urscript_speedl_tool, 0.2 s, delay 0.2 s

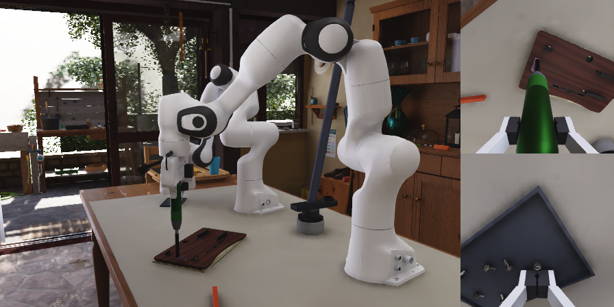R -254 471 1852, -1 100 -1, 65 1 76, 2. L -163 267 1125, -1 100 0, 7 0 100, 33. Camera 487, 0 14 99, 100 1 0

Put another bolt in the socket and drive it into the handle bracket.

speedl(in_tool([0.009, -0.059, -0.109, 0.00, -0.05, 0.22]), a=5) # right
rq_move(254) # right
speedl(in_tool([0.000, 0.000, 0.000, 0.00, 0.00, 0.00]), a=5) # left
rq_move(255) # left
